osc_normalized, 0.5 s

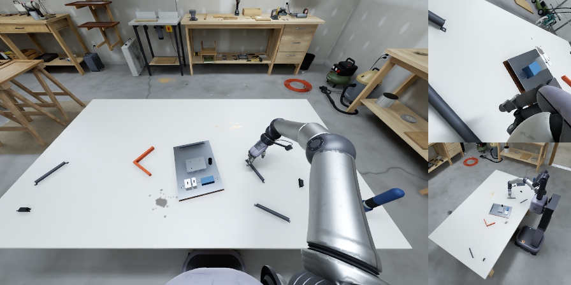R 529 -204 826, 3 -6 -100, -47 88 -7, 54, tips 13 -7 104, 13 83 106, 5 36 62, -9 34 55. Base. Head 0 50. Camera 129 -2 1436, 65 0 -76, 0 -100 0

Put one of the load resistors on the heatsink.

[-0.093, -0.025, -0.137, 0.000, 0.000, 0.000, 0.54, 0.000, 0.118, 0.001, 0.000, -0.108, 0.002, 0.000, 0.000, 0.000, 0.000, 0.000, 0.000, 0.000, 0.000, 0.000, 0.000, 0.000]
